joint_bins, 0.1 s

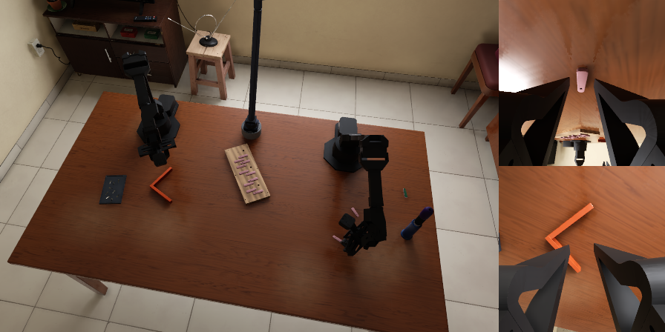R joints 27 -8 113 0 74 -3, 337 -330 150, 1 1 -100, -50 87 0, 27. L joints -10 38 76 22 85 47, 514 469 28, -22 -42 -88, 88 -47 0, 27. Camera 1114 200 1395, -54 -10 -83, -18 98 -1

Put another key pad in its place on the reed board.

128 128 128 128 128 128 103 128 128 128 129 128 128 105
